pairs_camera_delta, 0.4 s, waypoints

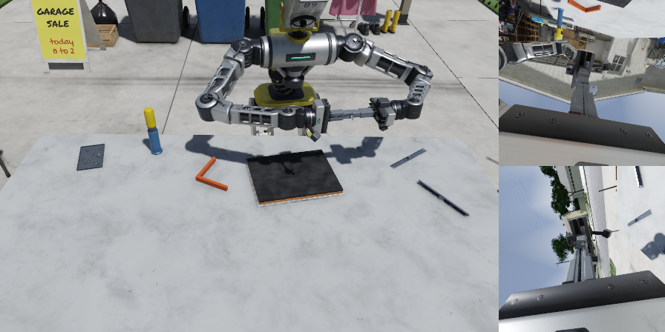R 333 -176 1270, 99 -10 10, 1 74 67, 2. L 357 -178 1274, -99 9 -11, 14 65 -74, 0. Base. Camera 978, 0 -75 -66

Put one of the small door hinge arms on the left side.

R: position x=+1 y=+0 z=+0 grip=-2 | L: position x=-1 y=-1 z=+1 rotation rx=+0.0 ry=+0.4 rz=+0.3 grip=+15 | base forward=+0 left=+0 turn_left=+0.0
